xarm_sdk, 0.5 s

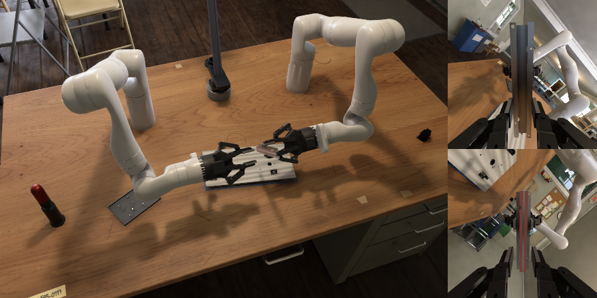R 495 -68 195, 0 100 -1, -71 0 71, 30. L 469 23 171, 0 -100 -1, -71 0 71, 29. Camera 1155 -357 1109, -60 20 -77, 31 95 0
right.set_servo_cartesian([494.9, -67.7, 194.7, 90.6, 45.1, -179.5])
right.set_gripper_position(299)
left.set_servo_cartesian([469.2, 22.9, 171.4, 90.4, -44.9, -0.4])
left.set_gripper_position(290)

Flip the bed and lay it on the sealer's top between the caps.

right.set_servo_cartesian([491.8, -46.9, 195.1, 91.4, 44.9, -179.9])
left.set_servo_cartesian([469.3, 22.9, 171.5, 90.4, -45.0, -0.4])
left.set_gripper_position(213)
